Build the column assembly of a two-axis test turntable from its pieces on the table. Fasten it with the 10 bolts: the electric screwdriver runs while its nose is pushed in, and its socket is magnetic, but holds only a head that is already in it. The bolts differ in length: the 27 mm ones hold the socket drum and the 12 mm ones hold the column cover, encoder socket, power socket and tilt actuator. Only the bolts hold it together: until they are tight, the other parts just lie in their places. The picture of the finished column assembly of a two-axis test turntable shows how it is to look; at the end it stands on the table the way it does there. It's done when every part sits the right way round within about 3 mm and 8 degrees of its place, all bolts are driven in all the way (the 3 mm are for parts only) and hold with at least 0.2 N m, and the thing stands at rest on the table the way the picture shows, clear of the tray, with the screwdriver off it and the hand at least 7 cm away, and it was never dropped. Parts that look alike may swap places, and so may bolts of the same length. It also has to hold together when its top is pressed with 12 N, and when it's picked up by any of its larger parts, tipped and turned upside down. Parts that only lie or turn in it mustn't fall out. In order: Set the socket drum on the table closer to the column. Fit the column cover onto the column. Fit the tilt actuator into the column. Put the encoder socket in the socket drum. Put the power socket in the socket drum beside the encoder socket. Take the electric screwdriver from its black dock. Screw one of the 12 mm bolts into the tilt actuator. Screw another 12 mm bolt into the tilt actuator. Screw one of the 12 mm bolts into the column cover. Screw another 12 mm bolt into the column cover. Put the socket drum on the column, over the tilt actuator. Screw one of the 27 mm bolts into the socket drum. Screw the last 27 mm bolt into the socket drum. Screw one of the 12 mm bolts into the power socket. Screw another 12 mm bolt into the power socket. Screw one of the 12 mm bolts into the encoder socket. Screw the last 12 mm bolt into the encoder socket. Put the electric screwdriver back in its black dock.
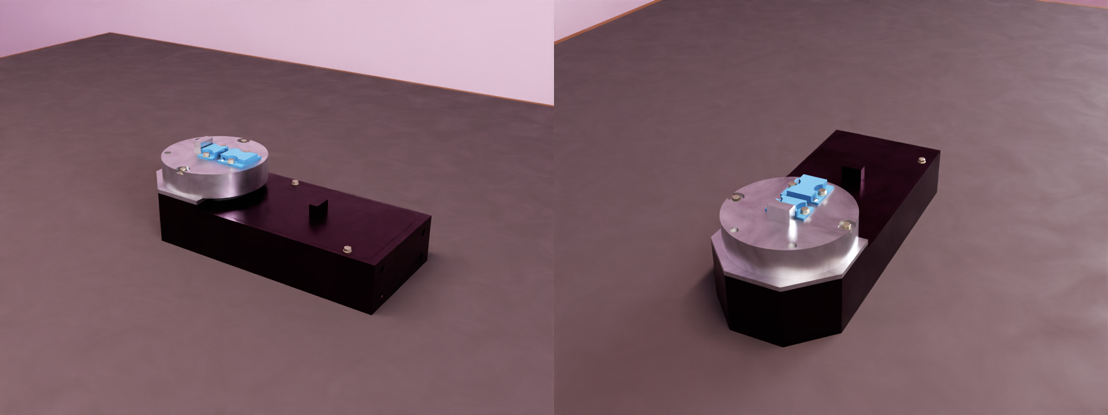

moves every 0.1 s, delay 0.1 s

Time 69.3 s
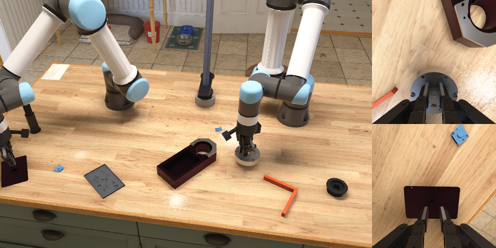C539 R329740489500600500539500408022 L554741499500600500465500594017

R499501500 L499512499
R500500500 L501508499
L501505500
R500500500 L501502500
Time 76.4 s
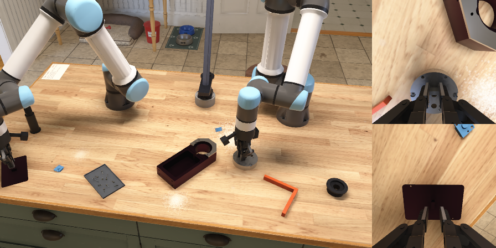C539 R327744489500600500538500408022 L553746499499600500465500594017

R499516501
R499511500
R499508500
R500506500
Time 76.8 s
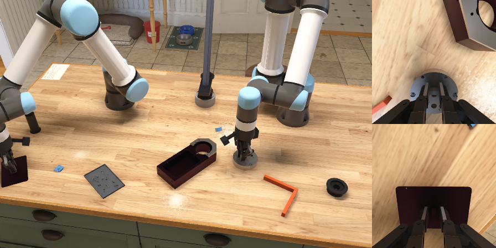C539 R327750489500600500538500408022 L553746499499600500465500594017

R500502500
hold
R500500500500501500490
R500500500500501500490
R500501500500500500479
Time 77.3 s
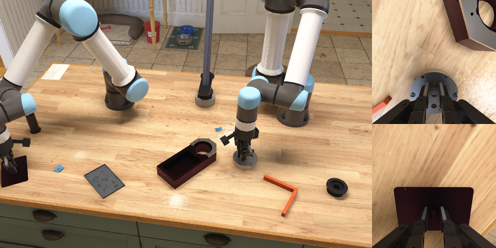C539 R327751489500600500538500407021 L553746499499600500465500594017

R500501500
hold
hold
hold
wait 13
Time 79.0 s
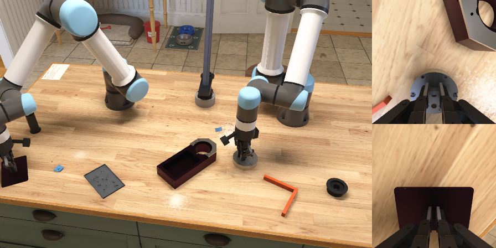C539 R327751489500600500538500407007 L553746499499600500465500594017

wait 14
L500500500500500500515
L500501500500500500513
hold
hold
R500500500 L500500500500500500497
